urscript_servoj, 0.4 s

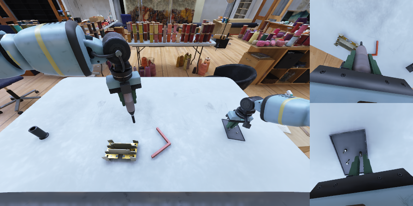R joints 109 54 -122 68 103 -58 17, 533 -482 29, 0 1 -100, 10 99 1, 12. L joints 131 28 -101 98 -74 86 -93, 485 108 298, 0 0 -100, 32 -95 0, 36. Torso joints 447. Base. Head 0 45. Camera 172 0 603, 71 0 -71, 0 -100 0
servoj([1.8944, 0.9381, -2.1222, 1.1815, 1.7919, -1.0061, 0.2901]) # right
rq_move(228) # right
servoj([2.2868, 0.4868, -1.7628, 1.7129, -1.2832, 1.5016, -1.6255]) # left
rq_move(171) # left
set_torso([0.447])
set_base([0.000, 0.000, 0.0000])
set_head([-0.0007, 0.7867])

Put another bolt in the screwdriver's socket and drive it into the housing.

servoj([1.8869, 0.9345, -2.1205, 1.1737, 1.7921, -0.9998, 0.2884]) # right
servoj([2.2880, 0.4866, -1.7617, 1.7124, -1.2817, 1.5032, -1.6255]) # left
rq_move(254) # left
set_base([0.000, 0.000, 0.0001])
set_head([-0.0021, 0.7867])
